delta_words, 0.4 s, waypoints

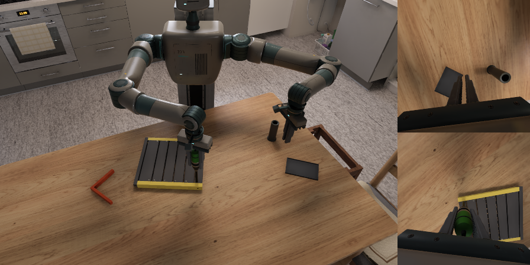R -29 955 766, 0 100 1, -93 0 38, 37. L 383 972 919, 0 100 0, -32 0 95, 10. Base. Camera 1114, -1 71 71, 100 2 0

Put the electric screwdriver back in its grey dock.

R left 2 up 24 near 1 tipaway 0 close 10 L near 1 B500500500
